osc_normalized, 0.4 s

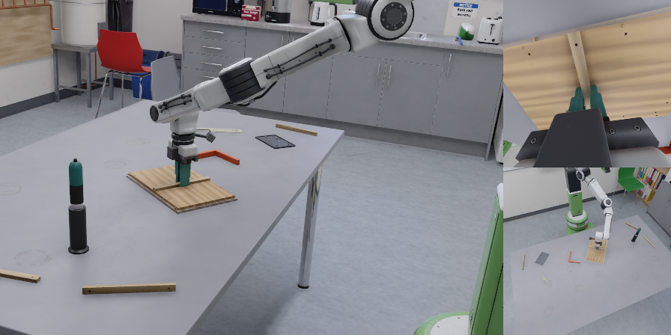R 866 -46 28, -2 0 -100, 83 -56 -1, 15. Base. Camera 159 1461 682, 29 -89 -34, -94 -33 7

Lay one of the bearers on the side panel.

[-0.006, 0.001, -0.003, 0.000, 0.000, 0.000, 0.36, 0.000, 0.000, 0.000]
